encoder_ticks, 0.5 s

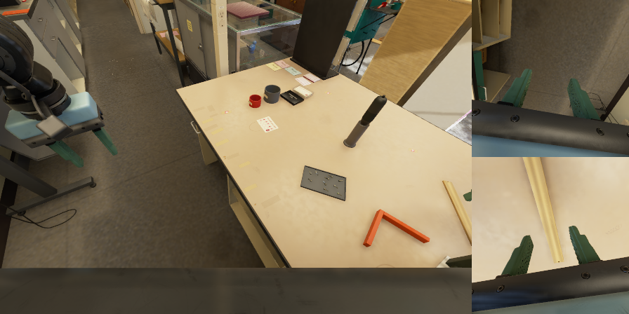R joints 98 79 -92 56 98 -73 -6, 404 -718 78, 0 0 -100, 30 96 0, 56. L joints 121 63 -84 120 -81 99 -93, 419 297 270, 0 0 -100, -49 87 0, 56. Torso joints 428. Base. Head 0 52. Camera 178 0 570, 62 0 -79, 0 -100 0
3159,2945,998,2690,3160,1220,1975,56,3425,2770,1095,3414,1123,3172,988,56,428,0,0,2048,2047,2640

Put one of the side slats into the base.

3122,2944,993,2687,3180,1257,1967,41,3425,2770,1095,3413,1123,3172,988,56,428,0,0,2048,2047,2640
